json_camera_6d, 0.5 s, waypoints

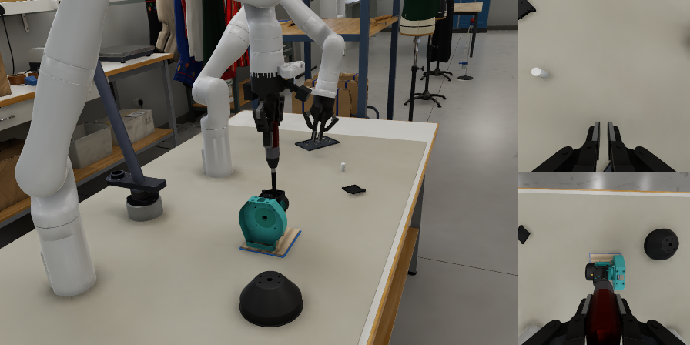R 28 -86 1022, 6 92 39, -40 38 -83, 30. L 208 -134 1584, -15 96 25, -93 -22 28, 10. Camera 605, -6 -92 -39
{"right": {"position": [0.028, -0.086, 1.022], "rotation": [0.914, 0.106, -0.392, -0.401, 0.385, -0.831], "gripper": 0.030}, "left": {"position": [0.208, -0.134, 1.584], "rotation": [-0.322, 0.189, -0.928, -0.934, -0.223, 0.279], "gripper": 0.010}}

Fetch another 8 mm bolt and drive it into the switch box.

{"right": {"position": [0.028, -0.088, 1.021], "rotation": [0.914, 0.105, -0.392, -0.400, 0.385, -0.832], "gripper": 0.000}, "left": {"position": [0.196, -0.155, 1.698], "rotation": [-0.191, 0.396, -0.898, -0.980, -0.026, 0.197], "gripper": 0.010}}
